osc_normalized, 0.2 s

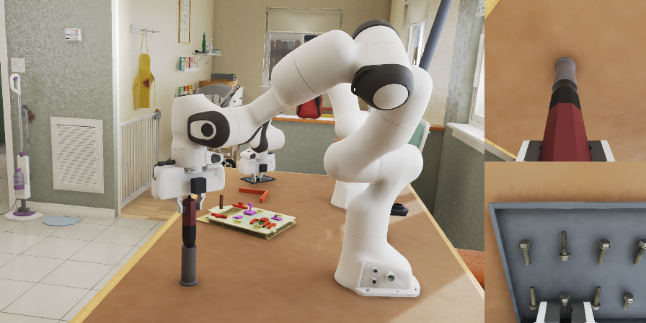R 477 -590 15, 0 0 -100, -68 -73 0, 9. L 516 487 208, -3 4 -100, -66 -75 -1, 34. Camera 208 1623 590, 15 -96 -22, -99 -16 4

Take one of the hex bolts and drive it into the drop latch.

[0.000, -0.004, -0.002, 0.000, 0.000, 0.000, 1.00, 0.000, 0.000, 0.000, 0.000, 0.000, 0.000, 1.00]
